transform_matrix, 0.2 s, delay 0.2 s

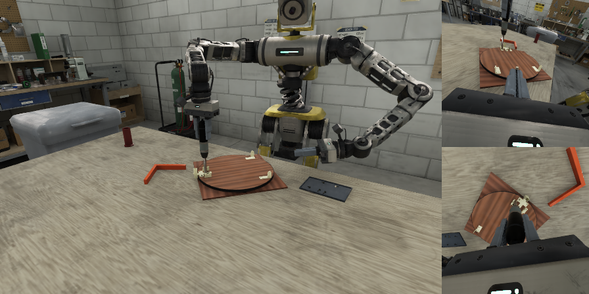R 564 -158 183, 0 0 -100, 0 -100 0, 31. L 391 130 100, 31 -94 -15, -95 -31 0, 2. Base. Camera 1280 328 481, -80 -47 -37, -49 87 -4
right matrix: 1.000 -0.001 0.002 0.564 -0.001 -1.000 0.000 -0.158 0.002 0.000 -1.000 0.183; gripper: 0.031
left matrix: 0.042 -0.951 0.306 0.391 -0.141 -0.309 -0.941 0.130 0.989 -0.003 -0.147 0.100; gripper: 0.002
base: 0.000 0.000 0.000

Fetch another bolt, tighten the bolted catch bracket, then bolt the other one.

right matrix: 1.000 -0.001 0.002 0.557 -0.001 -1.000 -0.001 -0.151 0.002 0.001 -1.000 0.192; gripper: 0.021
left matrix: 0.042 -0.951 0.306 0.391 -0.141 -0.309 -0.941 0.130 0.989 -0.004 -0.147 0.100; gripper: 0.000
